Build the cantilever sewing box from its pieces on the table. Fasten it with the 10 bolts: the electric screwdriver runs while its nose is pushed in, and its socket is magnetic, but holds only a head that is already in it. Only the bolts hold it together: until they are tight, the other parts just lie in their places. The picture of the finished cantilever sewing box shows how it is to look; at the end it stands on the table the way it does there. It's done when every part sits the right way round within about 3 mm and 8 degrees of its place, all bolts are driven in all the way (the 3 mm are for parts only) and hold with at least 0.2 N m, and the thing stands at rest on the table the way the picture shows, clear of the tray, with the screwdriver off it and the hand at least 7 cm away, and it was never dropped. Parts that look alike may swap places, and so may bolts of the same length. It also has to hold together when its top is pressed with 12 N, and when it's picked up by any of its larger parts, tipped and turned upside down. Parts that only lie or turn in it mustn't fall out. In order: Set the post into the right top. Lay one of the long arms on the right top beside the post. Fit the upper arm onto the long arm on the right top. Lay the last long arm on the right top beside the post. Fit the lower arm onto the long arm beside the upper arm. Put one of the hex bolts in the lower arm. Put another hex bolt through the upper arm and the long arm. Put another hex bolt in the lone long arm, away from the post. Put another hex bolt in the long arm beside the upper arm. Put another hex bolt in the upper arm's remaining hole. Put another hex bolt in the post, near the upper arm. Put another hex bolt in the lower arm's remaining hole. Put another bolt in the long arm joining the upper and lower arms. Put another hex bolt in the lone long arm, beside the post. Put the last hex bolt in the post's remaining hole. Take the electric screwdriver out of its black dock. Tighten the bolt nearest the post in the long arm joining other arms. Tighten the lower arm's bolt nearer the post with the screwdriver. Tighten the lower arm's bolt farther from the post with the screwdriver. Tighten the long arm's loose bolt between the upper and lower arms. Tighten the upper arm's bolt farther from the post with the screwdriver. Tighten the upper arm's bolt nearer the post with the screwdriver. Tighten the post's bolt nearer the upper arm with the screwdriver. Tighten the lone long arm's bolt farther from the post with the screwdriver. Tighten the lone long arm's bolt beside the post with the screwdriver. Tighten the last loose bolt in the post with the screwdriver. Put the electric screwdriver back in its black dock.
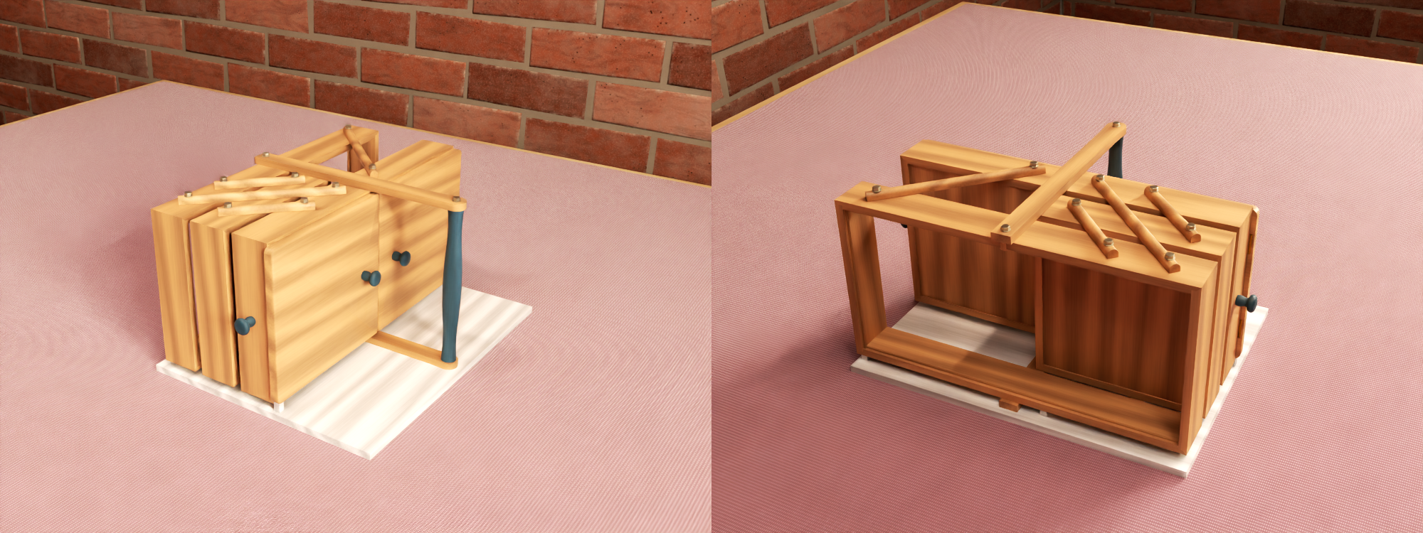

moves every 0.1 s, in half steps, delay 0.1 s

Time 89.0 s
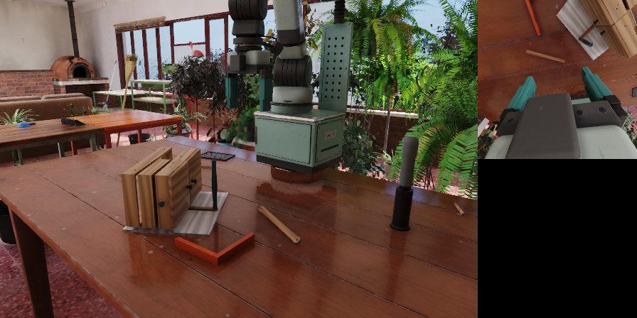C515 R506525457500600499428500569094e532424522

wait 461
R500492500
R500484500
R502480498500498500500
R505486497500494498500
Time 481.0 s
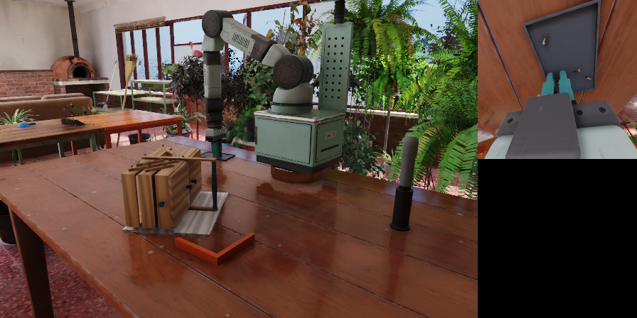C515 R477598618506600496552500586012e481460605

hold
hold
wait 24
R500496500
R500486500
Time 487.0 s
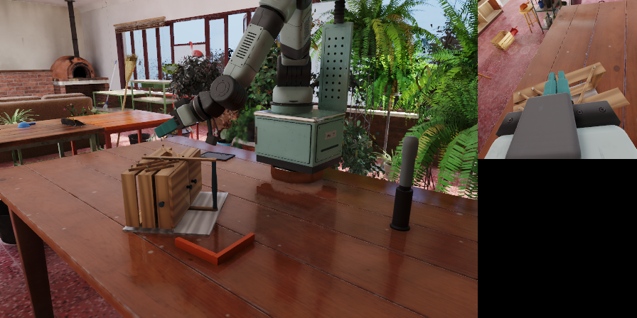C515 R446543481415545527532504595006e537451488

R540512415512500528500e544580450
R533528436509500522500
R523536461508498513500
R511538484503500507500
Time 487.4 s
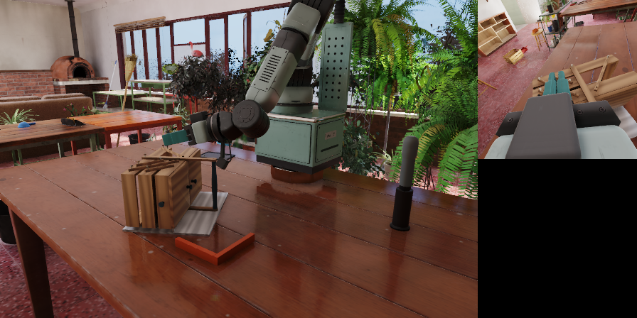C515 R454545463408525530531503595006e546466479

R503534494
R498524500500500500500
R500516500
hold
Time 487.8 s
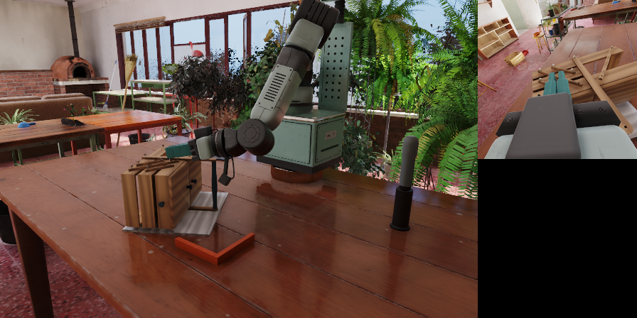C515 R455552461407521530531502595006e546474476

hold
hold
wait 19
R500502500
R500506502
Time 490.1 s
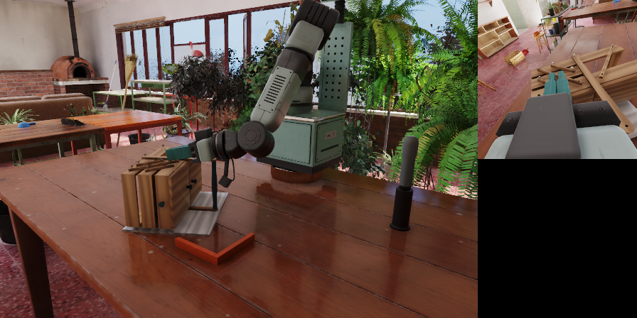C515 R455553461407522530531502595006e546475475

R500508502
R500506500
hold
hold
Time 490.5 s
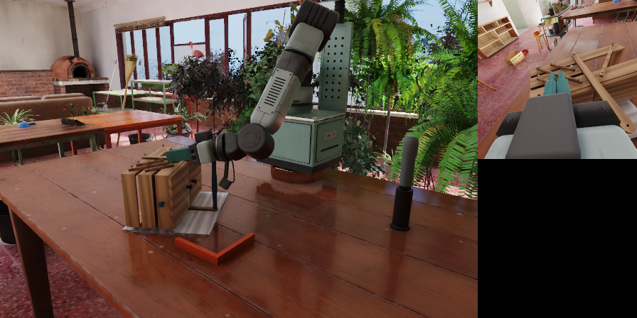C515 R455554461407522530531502595006e546475475

hold
R500500500
hold
R500502500
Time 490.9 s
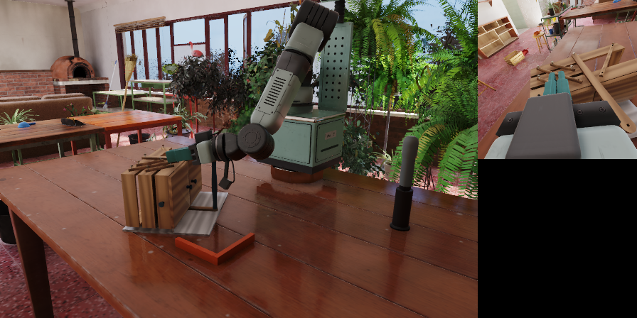C515 R455554461407522530531502595006e546476475

R500504500
R500508500
R500508500
R500506500
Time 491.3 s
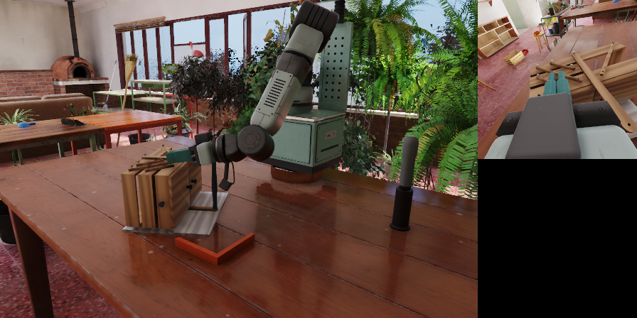C515 R455555461407522530531502595006e546476475

hold
hold
hold
hold
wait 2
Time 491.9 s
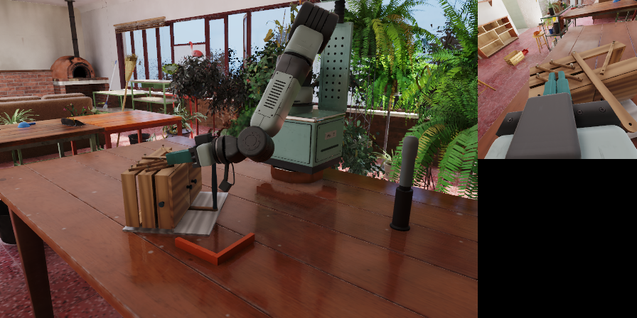C515 R455556461407522530531502595006e546477475

hold
hold
hold
hold
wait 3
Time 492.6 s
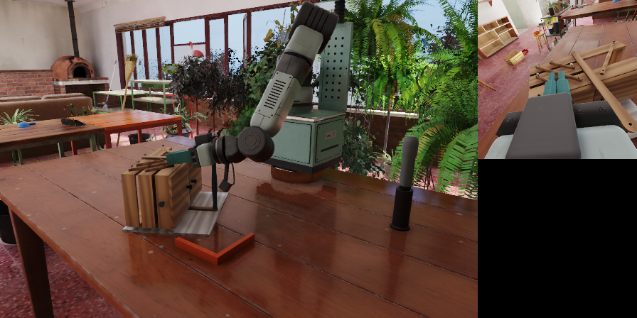C515 R455556461407522530531502595006e546477475

hold
hold
hold
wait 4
R500500500500500500514
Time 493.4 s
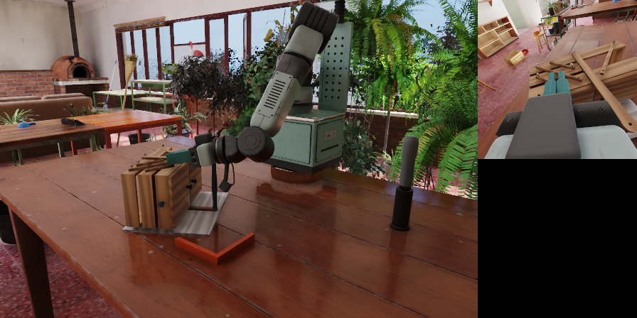C515 R455556461407522530531502595006e546477475

R500500500500500500506
hold
hold
hold
hold
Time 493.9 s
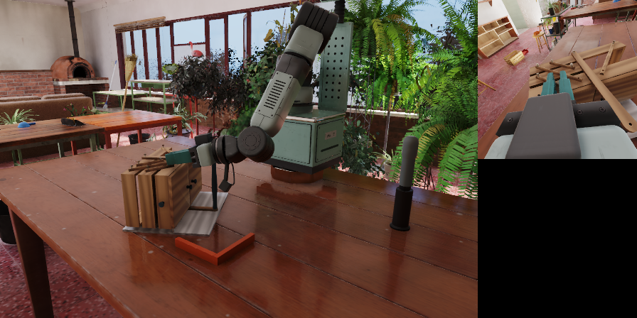C515 R455556461407522530531502595012e546477475

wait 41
R502496500
R504486499
R504470499
R499448504
R491434517503500496500
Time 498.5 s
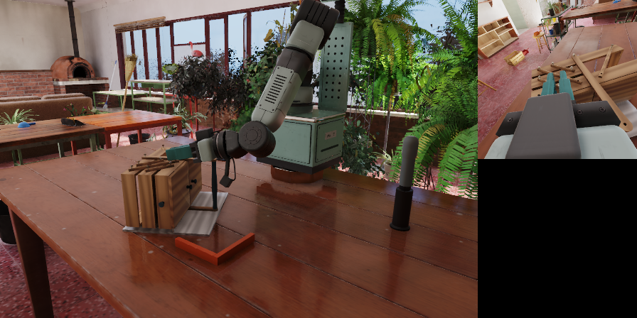C515 R456552461407522530531502595012e546474475

R476434537508500489500e491428531
R462448563513498484500
R454468584516498478500
R454482598518498475500
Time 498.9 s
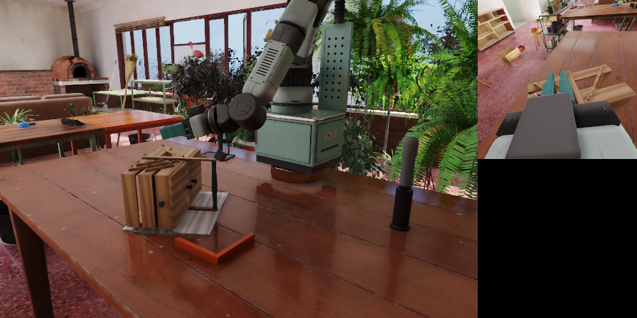C515 R450540471409527530530494595012e544461481

R454494606519496473500
R458504607519494471500
R464510608519494471500e460462536
R468512608519494471500
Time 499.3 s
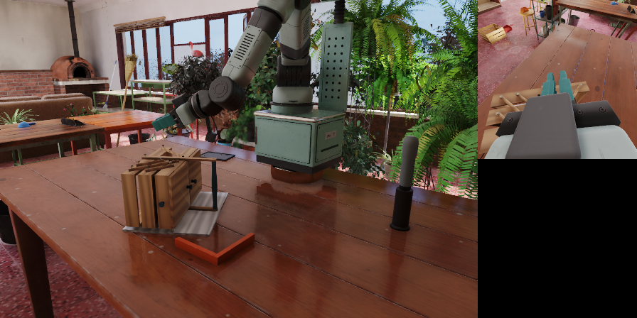C515 R441539492414541532524475594012e535449490

R474514609517492470500
R476516614517492470500
R481522615517490470500
R488524613517490470500
